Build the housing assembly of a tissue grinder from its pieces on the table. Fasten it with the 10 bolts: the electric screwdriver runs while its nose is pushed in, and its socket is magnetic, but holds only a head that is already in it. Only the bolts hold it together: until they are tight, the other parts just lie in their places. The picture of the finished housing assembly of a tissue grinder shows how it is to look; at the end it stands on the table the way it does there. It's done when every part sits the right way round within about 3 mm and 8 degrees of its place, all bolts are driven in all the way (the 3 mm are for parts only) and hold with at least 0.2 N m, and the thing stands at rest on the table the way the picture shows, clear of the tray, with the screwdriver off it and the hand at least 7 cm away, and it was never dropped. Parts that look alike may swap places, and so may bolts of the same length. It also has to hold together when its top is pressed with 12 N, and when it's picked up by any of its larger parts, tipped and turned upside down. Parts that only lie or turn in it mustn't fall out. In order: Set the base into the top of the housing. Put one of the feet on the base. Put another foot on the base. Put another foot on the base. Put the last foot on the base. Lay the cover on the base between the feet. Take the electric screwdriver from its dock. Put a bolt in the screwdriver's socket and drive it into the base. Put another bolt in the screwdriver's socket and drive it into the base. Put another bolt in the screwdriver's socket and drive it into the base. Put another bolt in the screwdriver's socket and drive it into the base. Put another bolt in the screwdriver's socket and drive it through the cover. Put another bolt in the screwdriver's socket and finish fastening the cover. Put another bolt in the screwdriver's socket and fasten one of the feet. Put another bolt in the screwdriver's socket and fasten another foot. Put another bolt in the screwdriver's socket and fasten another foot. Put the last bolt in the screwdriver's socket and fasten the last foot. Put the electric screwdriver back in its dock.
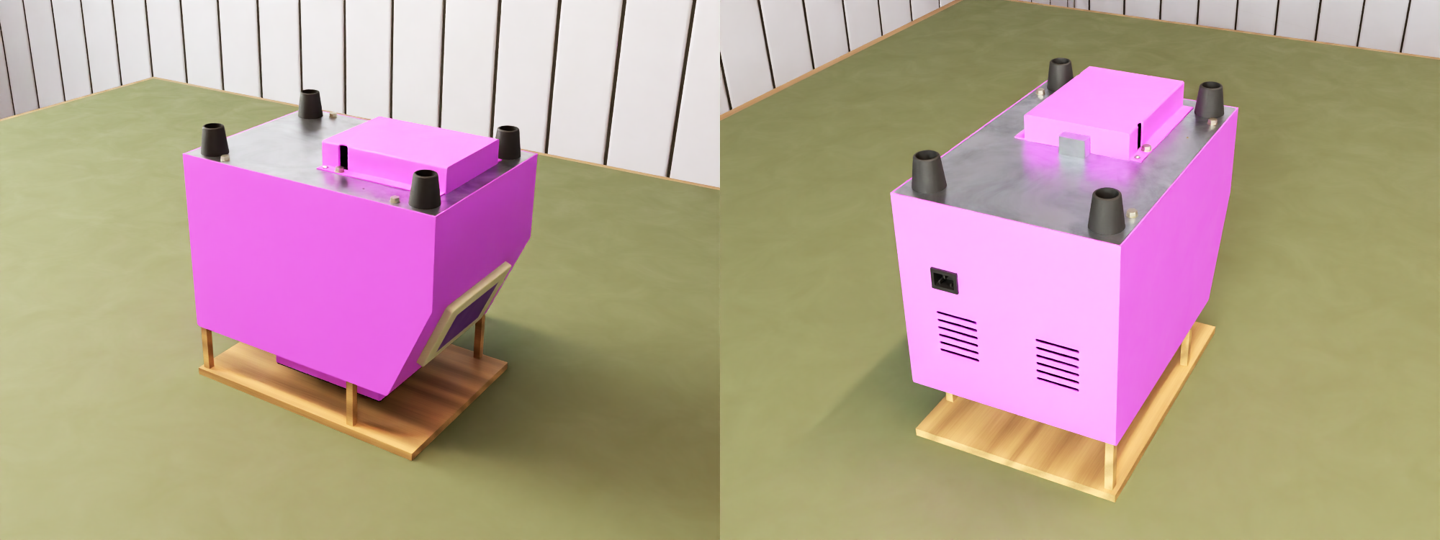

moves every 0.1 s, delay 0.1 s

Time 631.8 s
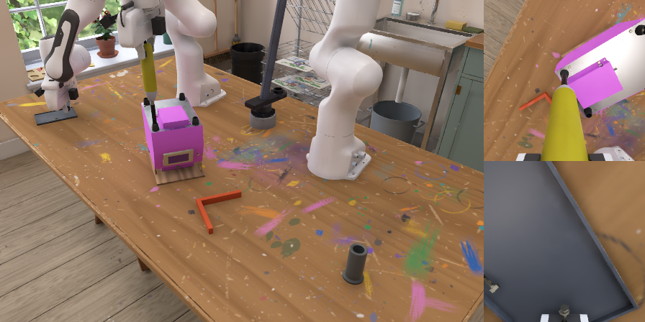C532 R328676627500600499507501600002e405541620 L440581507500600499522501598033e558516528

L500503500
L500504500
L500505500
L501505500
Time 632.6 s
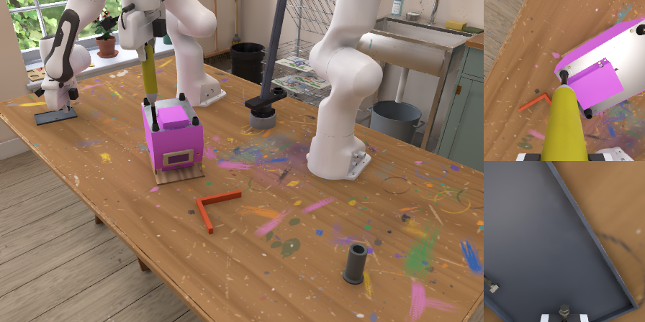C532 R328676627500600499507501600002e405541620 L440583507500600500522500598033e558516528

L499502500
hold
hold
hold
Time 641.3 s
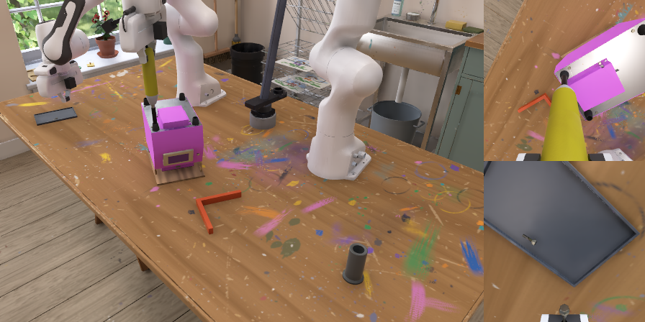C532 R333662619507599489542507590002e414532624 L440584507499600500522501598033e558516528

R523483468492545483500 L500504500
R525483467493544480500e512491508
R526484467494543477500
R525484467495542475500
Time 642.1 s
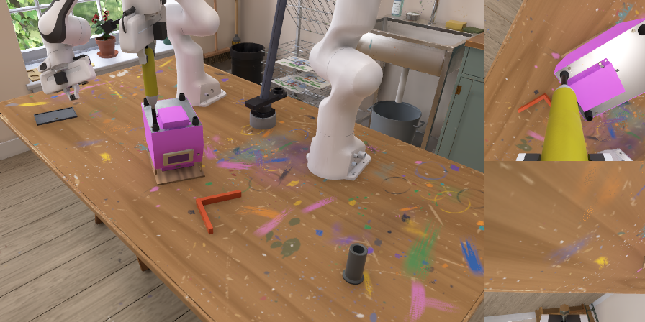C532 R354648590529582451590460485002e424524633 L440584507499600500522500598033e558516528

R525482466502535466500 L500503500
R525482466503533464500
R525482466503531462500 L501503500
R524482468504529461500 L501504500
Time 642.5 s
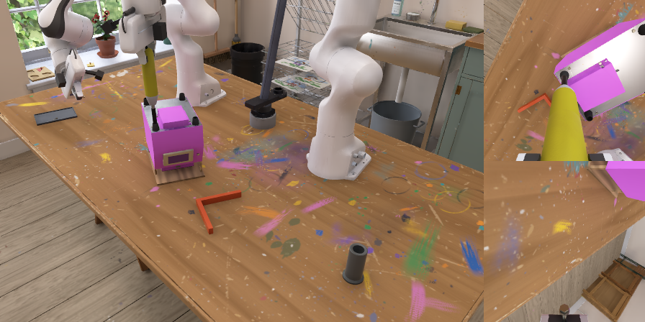C532 R365640576538566435540425447002e426522635 L440584507500600500522500598033e558516528

R524482469506527460500
R524482468507524458500
R525483468507522457500e503502492
R524484468507519456500
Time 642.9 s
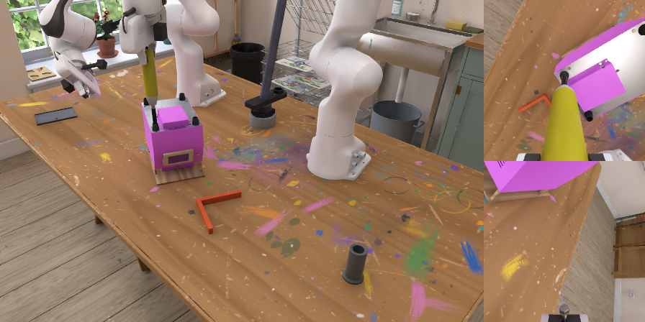C532 R375632562545546424468429438002e427522636 L440585507499600500522500598033e558516528

R523484468508517456500 L500504500
R522484469508514456500
R520486472507510461500
R514491479506507470500 L500504500
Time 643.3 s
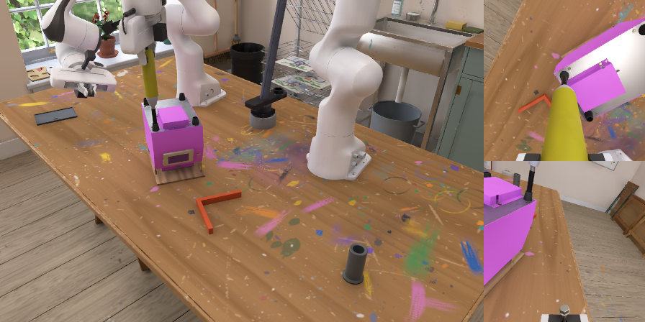C532 R385625548549525416420475446002e428523632 L440585507500600500522500598033e558516528

R508494486504504480500
R504497493501502490500
R501499498500500496500
L499504501
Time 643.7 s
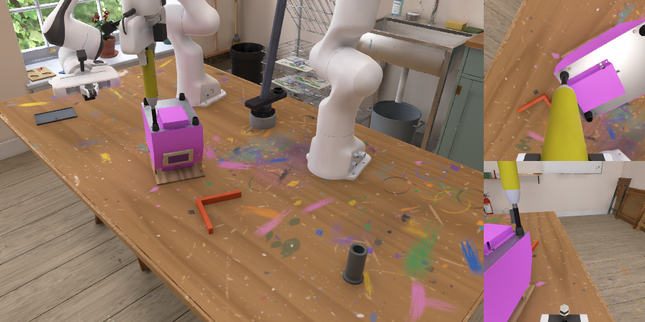C532 R388623543550516415414499450002e428524630 L440585507500600500522500598033e558516528

hold
R500501500499500501500 L500505500
hold
R500500500
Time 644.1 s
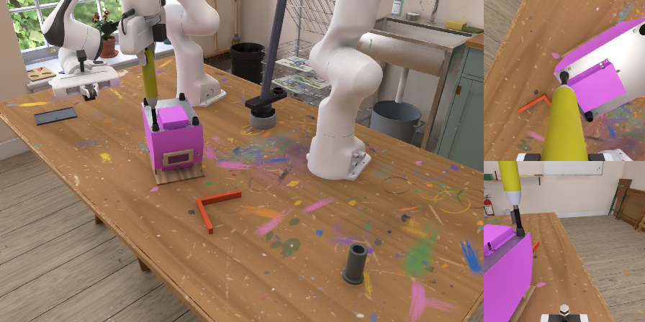C532 R388623543550515415414499449002e428524629 L440585507500600500522500598033e557516528

hold
hold
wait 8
R501500498 L500502501
R504501493 L501500501
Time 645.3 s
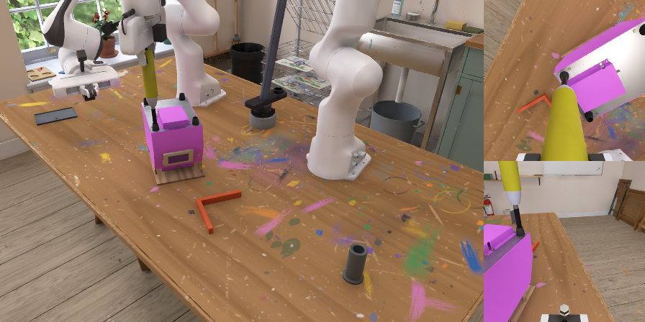C532 R388623543550515415414499449002e428524629 L440585507500600500522500598033e557516528

R510503485 L501495501
R517505474 L501489499
R523506466 L499483500
R525507462501500500500 L496479501
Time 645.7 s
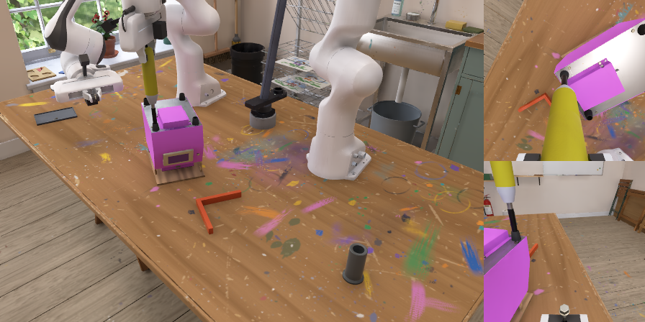C532 R393624535550515415414499449002e429525626 L440582507500600500522500598033e558516528

R522506464 L488482505
R516506471e509507484 L477485508
R510504481 L467487511
L458488512501501499500
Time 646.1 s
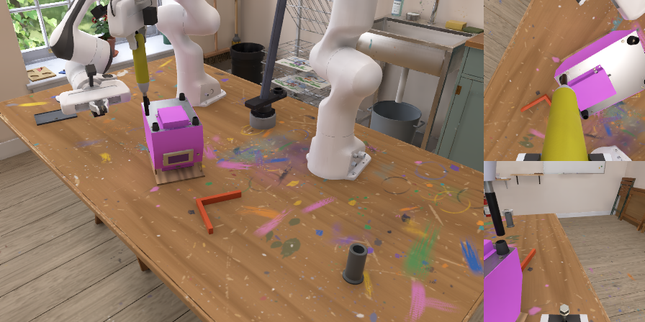C532 R401627521551516415414499449002e432528619 L433575510500600499522501598033e554517527

R500500498 L454489513501505499500
L455490514500512500500
L459490513500520500500
L464490511500529500500
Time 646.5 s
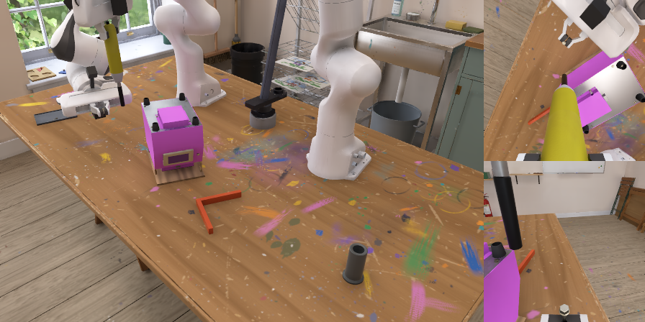C532 R402627519550516415414499449002e433529618 L415571516502600500534500594033e536523522

R500500500 L471493509500536501500
L477497508501538501500
L483502506501537500500
L490507502500534500500
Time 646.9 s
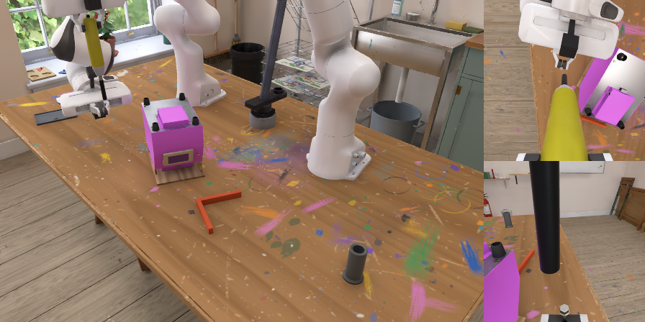C532 R402627520550516415414499449002e433529618 L403569520502600500578499563033e522532520

L496506501500526501500
L499503500500513501500
L500500500
hold
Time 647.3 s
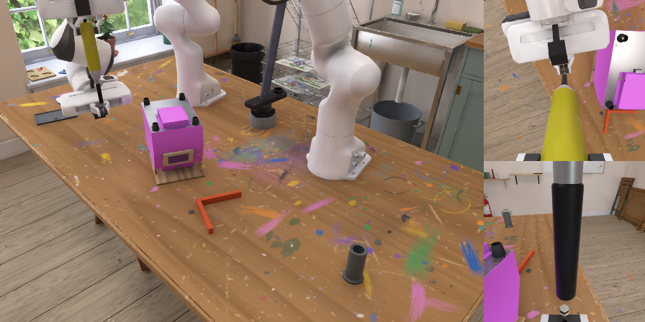C532 R402627520550516415414499449002e433529618 L401571520501600499593499535033e519534519

hold
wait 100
R500499500
R499497501
R499494501
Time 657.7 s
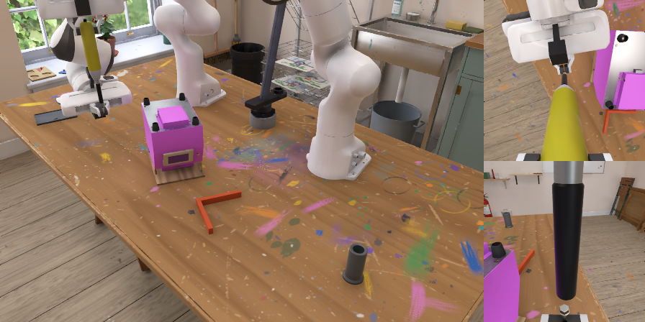C532 R402627520550516415414499449002e433529618 L401571520501600499593499536033e519534519

R499492500
R500492499
R500494500
R500496500
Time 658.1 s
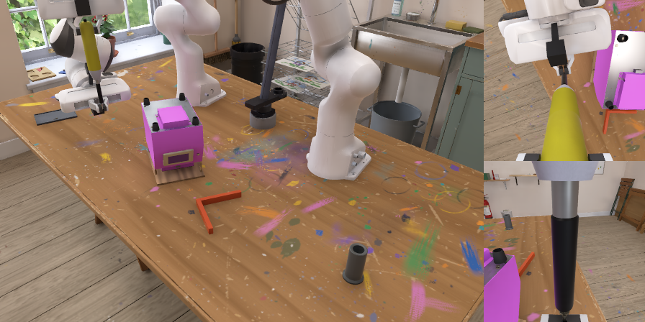C532 R401624520550516415414499449002e433527620 L401571520501600499593499536033e519534519

R499496500
R500496500
hold
R500498501 L500500500500499499500
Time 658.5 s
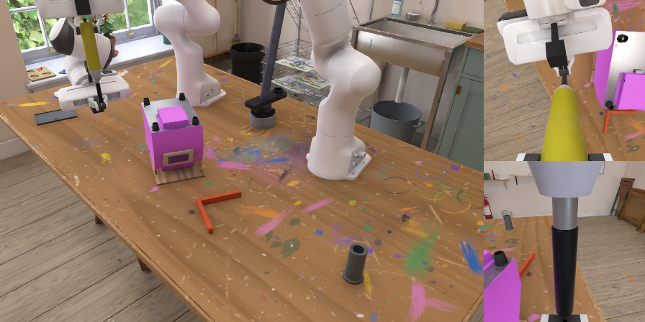C532 R401622520550516415414499449002e433527621 L401571520501600500593500536033e520534519

L501501500500497500500
L501501499499491500500
R500498500 L501501499499483500500
L500501499499475499500
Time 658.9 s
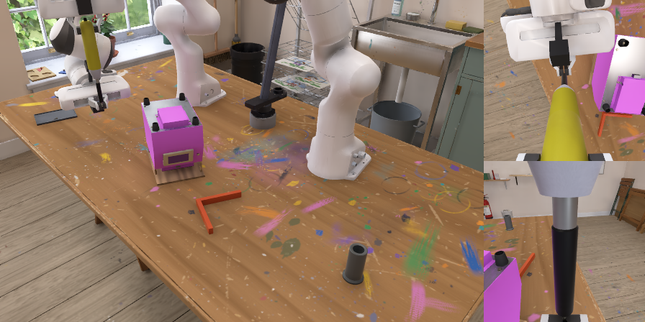C532 R401622520550516415414499449002e433527621 L401571520500600500589500545033e520533519

L500500499499468499500
R500499501 L500501500499464500500
L501501500500463500500
R500499500 L501501499500463500500
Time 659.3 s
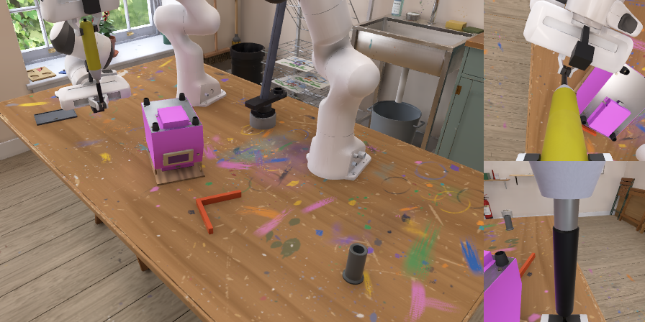C532 R402622520550516415414499449002e433527621 L401571520501600501556499583033e520533520

L501501499499463500500
L501501500499463499500
R500498500 L500501500500462499500
L500501500500462499500
